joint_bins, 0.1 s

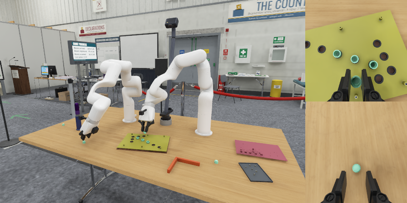R joints 26 31 -15 108 -30 57 128, 574 -325 61, -6 -57 -82, -100 9 1, 34. L joints 85 6 -28 142 -59 30 109, 351 -8 85, 53 5 -85, 3 -100 -4, 19. Camera 1371 568 547, -87 -44 -23, -45 89 -1

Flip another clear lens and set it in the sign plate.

128 128 128 128 128 128 128 99 130 132 129 128 116 124 139 28
